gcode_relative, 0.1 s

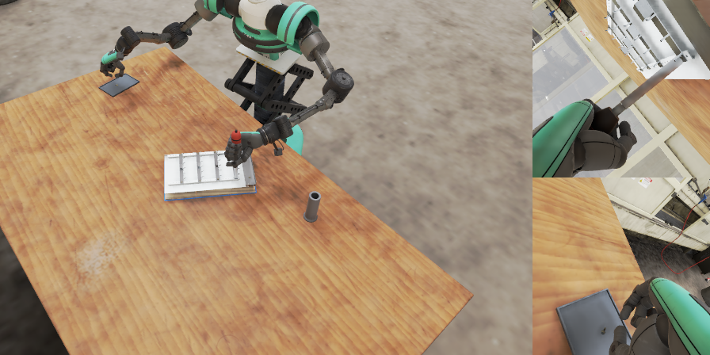R 593 -376 44, -3 -2 -100, 58 -82 0, 1, tips 17 35 106, 18 59 107, 6 44 74, -10 40 66, -21 39 59. L 731 422 165, 96 25 -12, -23 96 16, 0, tips 35 -64 103, 20 -38 67, 5 -36 67, -10 -32 62, -22 -31 61. Base. Camera 1405 1048 1115, -55 -39 -74, -63 77 6

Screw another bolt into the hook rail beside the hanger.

T1 G91 G1 X0.0 Y0.0 Z0.0 A0.0 B0.0 C0.0 S1.7
T2 G91 G1 X-0.4 Y0.1 Z-2.0
